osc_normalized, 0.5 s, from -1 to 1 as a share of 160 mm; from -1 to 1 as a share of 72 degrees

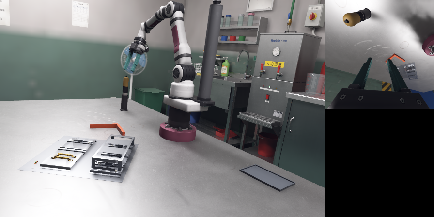R 82 -375 270, 39 9 -92, -32 95 -4, 46. Camera 711 862 376, -57 -79 -22, -82 56 10

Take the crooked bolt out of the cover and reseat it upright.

[0.366, 0.606, -0.074, -0.035, 0.063, 0.117, 0.29]
